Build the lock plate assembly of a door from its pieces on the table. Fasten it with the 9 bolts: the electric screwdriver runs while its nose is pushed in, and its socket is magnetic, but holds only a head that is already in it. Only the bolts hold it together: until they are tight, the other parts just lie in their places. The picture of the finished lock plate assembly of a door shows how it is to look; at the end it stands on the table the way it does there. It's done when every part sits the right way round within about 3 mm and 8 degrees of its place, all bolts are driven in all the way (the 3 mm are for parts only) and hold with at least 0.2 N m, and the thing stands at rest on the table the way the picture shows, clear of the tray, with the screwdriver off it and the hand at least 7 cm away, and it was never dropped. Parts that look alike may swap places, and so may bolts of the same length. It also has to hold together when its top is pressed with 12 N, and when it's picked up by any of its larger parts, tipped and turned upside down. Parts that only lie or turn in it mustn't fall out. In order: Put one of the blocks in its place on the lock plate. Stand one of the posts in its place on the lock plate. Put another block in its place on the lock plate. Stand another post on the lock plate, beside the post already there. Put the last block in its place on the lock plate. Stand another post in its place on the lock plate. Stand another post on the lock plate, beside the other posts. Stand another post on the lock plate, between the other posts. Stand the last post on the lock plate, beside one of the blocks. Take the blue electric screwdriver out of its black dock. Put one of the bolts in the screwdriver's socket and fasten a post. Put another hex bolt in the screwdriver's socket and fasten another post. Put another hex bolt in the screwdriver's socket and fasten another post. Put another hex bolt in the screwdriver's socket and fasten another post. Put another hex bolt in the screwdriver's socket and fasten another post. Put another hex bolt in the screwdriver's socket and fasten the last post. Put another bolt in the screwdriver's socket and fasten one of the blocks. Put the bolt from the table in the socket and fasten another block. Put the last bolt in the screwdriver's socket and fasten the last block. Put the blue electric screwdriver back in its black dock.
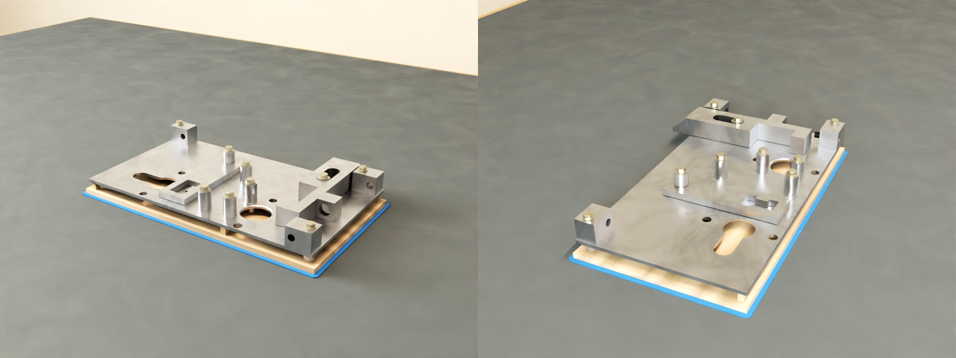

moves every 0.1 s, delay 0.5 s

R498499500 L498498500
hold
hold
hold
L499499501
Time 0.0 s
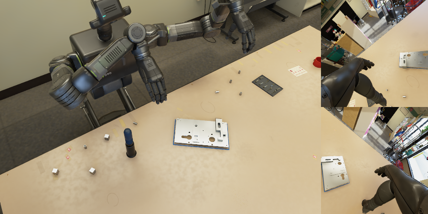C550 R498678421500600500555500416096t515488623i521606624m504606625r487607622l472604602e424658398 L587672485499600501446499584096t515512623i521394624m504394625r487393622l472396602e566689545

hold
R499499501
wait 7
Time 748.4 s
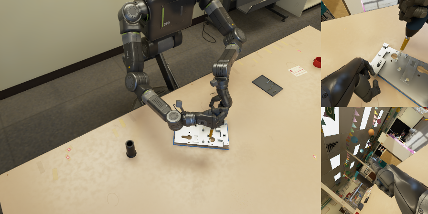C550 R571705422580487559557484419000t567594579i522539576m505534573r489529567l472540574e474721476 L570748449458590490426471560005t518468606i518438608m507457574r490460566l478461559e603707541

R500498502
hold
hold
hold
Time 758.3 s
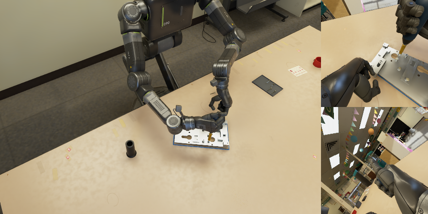C550 R571713422580488559557483420000t567594579i521539576m505534573r489529567l472540574e476722478 L570748449458590490426471560005t518468606i518438608m507457574r490460566l478461559e603707541

hold
hold
R499502500
R499499501
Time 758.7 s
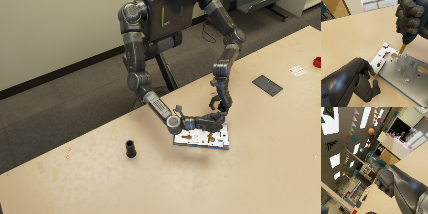C550 R571714422580488559557483420000t567594579i521538576m505534572r489529567l472540574e476722478 L570748449458590490426471560005t518468606i518438608m507457574r490460566l478461559e603707541

R499496501
R499495501
R499493501
R499490501
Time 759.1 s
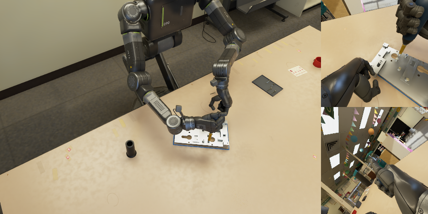C550 R571713422580488559557483420000t567594579i521538576m505533572r489529567l472540574e476722478 L570748449458590490426471560005t518468606i518438608m507457574r490460566l478461559e603707541

R499489502
L500498502
hold
hold
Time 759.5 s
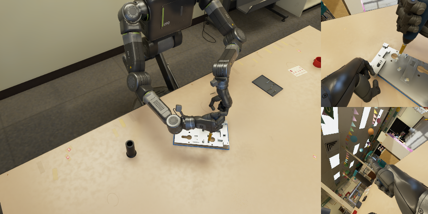C550 R571712422580487559557484419000t567594579i521538576m505533572r489529566l472540574e475723478 L570748449458590491426471560005t518468606i518438608m507457574r490460566l478461559e603707541

hold
hold
R500497502
hold
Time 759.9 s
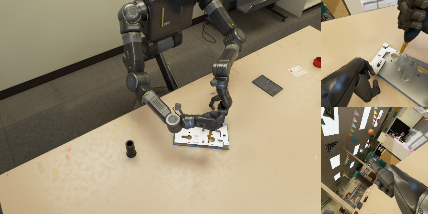C550 R570710422580487559557484419000t567594579i521538576m505533572r489529566l472540574e475722478 L570747449458590490426472560005t518468606i518438608m507457574r490460566l478461559e603707541

hold
hold
hold
hold
hold
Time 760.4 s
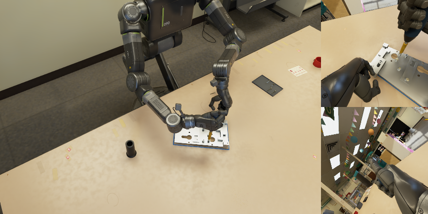C550 R570710422580487559557484419000t567594579i521538576m505533572r489529566l472540574e475722478 L570748449458590490426471560005t518468606i518438608m507457574r490460566l478461559e603707541

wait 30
R501495506499499500500 L505499506
R502490513499498499500 L512499511500500499500
R502486521499496498500 L520499517500500498500
R502484527499494497500 L525499521500501498500
R502481533498492496500 L532499527500502498500
R501479538498490494500 L537498531500502498500
R499480542499488492500 L540498533500502497500e529496534
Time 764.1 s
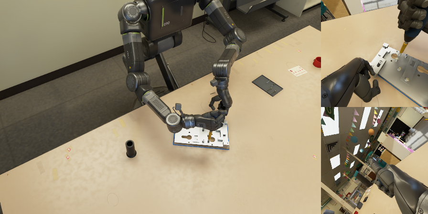C550 R570710422579487559557483420000t567594579i521538576m505533572r489529566l472540574e475723478 L571748449458590490426471560005t518468606i518438608m507457574r490460566l478461559e603707542

R497482543499486491500 L540499534501502497500
R495485541499485491500e504505507 L539499534501502496500
R493488537499484491500 L540499533501502496500
R491492533499484491500 L541499532501502496500
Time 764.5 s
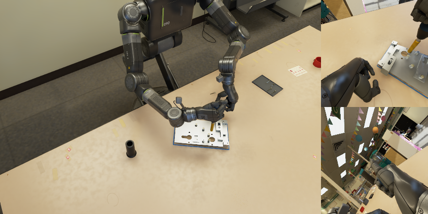C550 R571702435573484567564479426000t567594579i521538576m505533572r489529566l472540574e472727481 L583748459461592491426474561005t518468606i518438608m507457574r490460566l478461559e614708554

R491494530500484490500 L541500532501503495500
R492496527501484490500 L541501532501503495500
R493497525501483491500 L540499532501503495500e515487534
R493499523501483491500 L540499532501502494500
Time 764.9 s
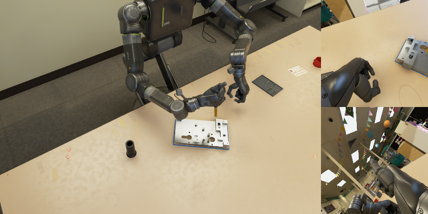C550 R570696450558477578572471438000t567594579i521538576m505533572r489529566l472540574e473729484 L598748471465593493426477563005t518468606i518438608m507457574r490460566l478461559e622706566

R494500522501484491500r500502494 L539500532501503493500
R497501522501484491500 L539501532501503493500
R498503522502484491500 L540502533501503493500
R501505525503484492500 L539503532501503492500
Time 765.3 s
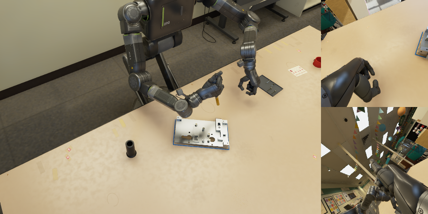C550 R565694465532468589581459457000t567594579i521538576m505533572r489529566l472540574e478731488 L618748486471596495427482566005t518468606i518438608m507457574r490460566l478461559e631702585

R503506529503484492500e522496508 L537505532501503492500e503485530
R506506533502486493500 L534506530501503492500
R507506535501489494500 L530507526500503492500
R508507533501493497500 L523512520500502492500
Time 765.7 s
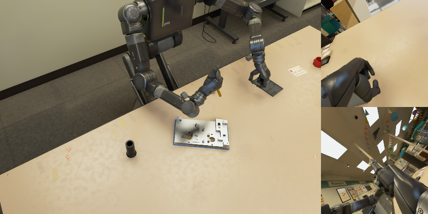C550 R562694473509464593583451473000t567594579i521538576m505533571r489528566l472540574e484731489 L633749498480598497428487568005t518468606i518438608m507457574r490460566l478461559e634698596

R508505529500496498500e506505511 L516516514500502494500
R506503523e501503504 L508518507501501496500
R504501517 L503516502
R502500510 L499510499
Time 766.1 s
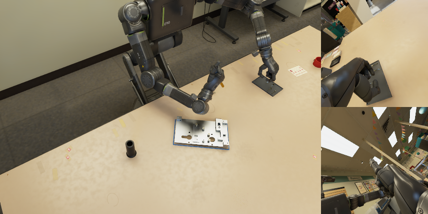C550 R564697487482460590581442490000t567594579i521538575m505533571r489528566l472540574e494731495 L652752513492600499431495572005t518468606i518438608m507457574r490460566l478461559e635691611

L499503500
R499499502500500499500
hold
hold
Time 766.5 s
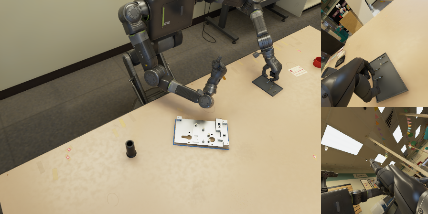C550 R567700498476460588580440494000t567594579i521538575m505533571r489528566l472540574e495733499 L659759518499600500432500573005t518468606i518438608m507457574r490460566l478461559e635693612

hold
R498498500
hold
hold
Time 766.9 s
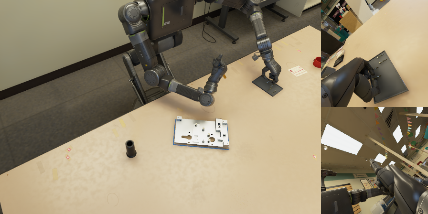C550 R568700500476460588580440494000t567594579i521538575m505533571r489528566l472540574e495733500 L659761518500600500432500573005t518468606i518438608m507457574r490460566l478461559e634693612

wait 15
L499502501500502500500
L500505502500504500500
L500506502
L500505501
L499504500
L498503500
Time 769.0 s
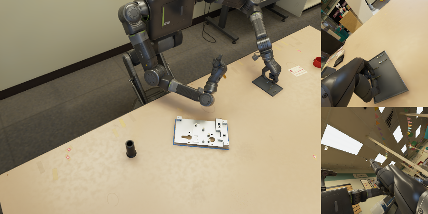C550 R568700500476460588580440494000t567594579i521538575m505533571r489528566l472540574e495733500 L659761518500600500433500574005t518468606i518438608m507457574r490460566l478461559e634693612

L498502500
L498502500500501500500
hold
L498501501t500498500i500501501
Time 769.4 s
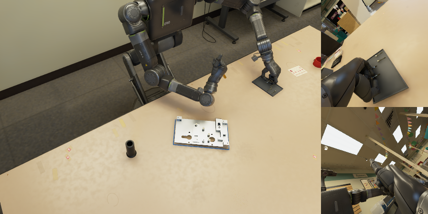C550 R568700500476460588580440494000t567594579i521538575m505533571r489528566l472540574e495733500 L659764518499600500435500576005t518468606i518438608m507457574r490460566l478461559e634694612

L498500501t500495500i501504501
hold
Li501505500
Li500505500
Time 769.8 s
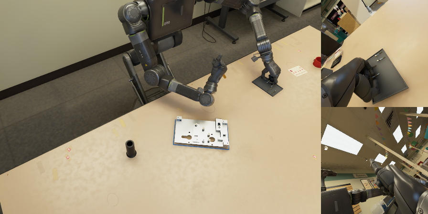C550 R568700500476460588580440494000t567594579i521538575m505533571r489528566l472540574e495733500 L659764518500600500435500576005t518468606i518439607m507457574r490460566l478461559e634694612

Lt500499500
L498497500t500498500i500504500
L498500500t500498500i500503500
L499501500t500496500i500503500
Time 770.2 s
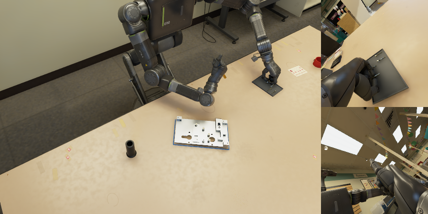C550 R568700500476460588580440494000t567594579i521538575m505533571r489528566l472540574e495733500 L659764518500600500435500576000t518463606i519443608m507457574r490460566l478461559e634694612

Lt500500499i500501500
Lt500499499m500500498r500500498l501500498
Li500501499m500500497r500500497
Lt500497499i500502499m500500497l500500497
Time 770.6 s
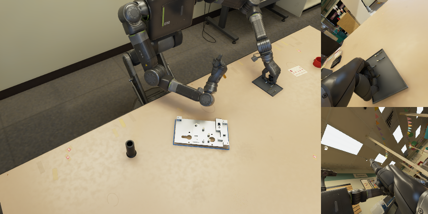C550 R568700500476460588580440494000t567594579i521538575m505533571r489528566l472540574e495733500 L659764518500600500435500576000t518462606i519447607m507457574r490460566l478461559e634694612

Li500502500m500500497r500500497e489525505
Lt500498499l500499498
L499500503r499499498
L499498501
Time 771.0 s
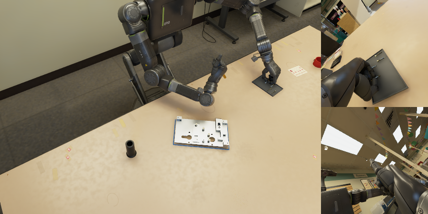C550 R568700500476460588580440494000t567594579i521538575m505533571r489528566l472540574e495733500 L659764518500600500435500576000t518462606i519448607m507456572r490460564l479461558e634694612

L499496501
L498493501i500501499
L499490500
L499489499t501498500
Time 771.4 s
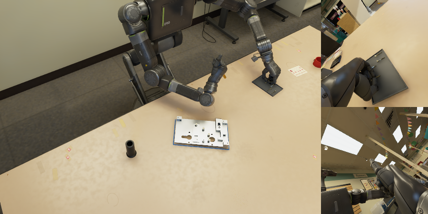C550 R568700500476460588580440494000t567594579i521538575m505533571r489528566l472540574e495733500 L659764518499600500435500576000t517462606i519448608m507456569r490459561l479460555e631701613

L499489500
L499488500i500502499
L499491500r500500501
L499495500
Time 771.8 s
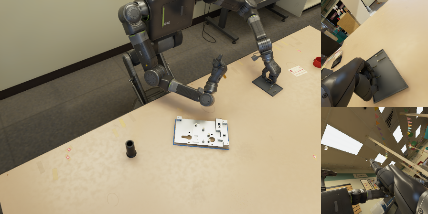C550 R568700500476460588580440494000t567594579i521538575m505533571r489528566l472540574e495733500 L659762518500600500435500576000t517462606i519448608m507456569r490459561l479460555e632700614

hold
hold
hold
hold
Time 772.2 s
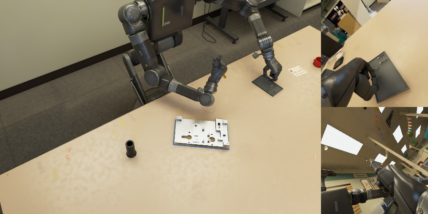C550 R568700500476460588580440494000t567594579i521538575m505533571r489528566l472540574e495733500 L659759518500600500435500576000t518461606i519447608m507456569r490459561l479460555e632699614

hold
hold
hold
hold
Lt500499500
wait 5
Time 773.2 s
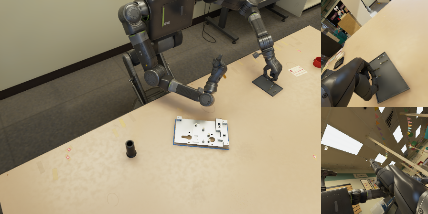C550 R568700500476460588580440494000t567594579i521538575m505533571r489528566l472540574e495733500 L659758518500600500435500576000t518461606i519448608m507456569r490459562l479460555e632698614

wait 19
L497496504500498500500
L494492510500496500500
L490488517500492500500
L487487524500489500500
L486486528500486500500
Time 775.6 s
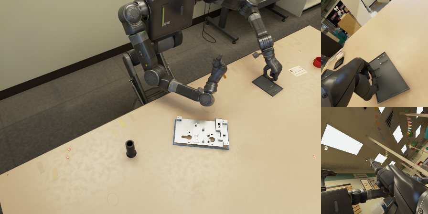C550 R568700500476460588580440494000t567594579i521538575m505533571r489528566l472540574e495733500 L659758518500600500435500576000t518461607i519448608m507456569r490459562l479460555e632698614

L486487530500483500500
L486489527500481500500
L487492524501481500500
L489495522501480500500
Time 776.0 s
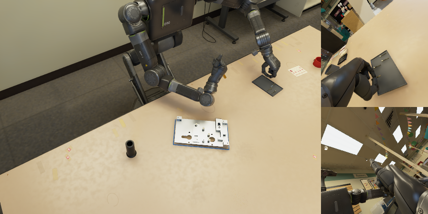C550 R568700500476460588580440494000t567594579i521538575m505533571r489528566l472540574e495733500 L656755523499600500429500570000t518461607i519448608m507456569r490459562l479460555e632696618

L490497520501480500500
L490499518501481500500
L491501516501481500500
L491504514500481500500
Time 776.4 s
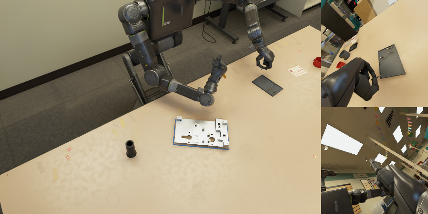C550 R568700500476460588580440494000t567594579i521538575m505533571r489528566l472540574e495733500 L650750536500600499412500548000t518461607i519448608m507456569r490459562l479460555e631690626

L492507513500481500500
L493513510501484500500e498510494
Re500498497 L495518507501488500500
L497520503500493500500
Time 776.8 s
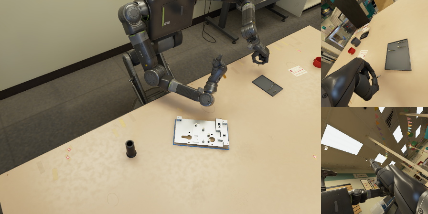C550 R568700500476460588580440494000t567594579i521538575m505533571r489528566l472540574e495733500 L647750544500600500402500521000t518461607i519448608m507456569r490459562l479460555e631691627

L498519502
L500511501
hold
L499500500500500500500
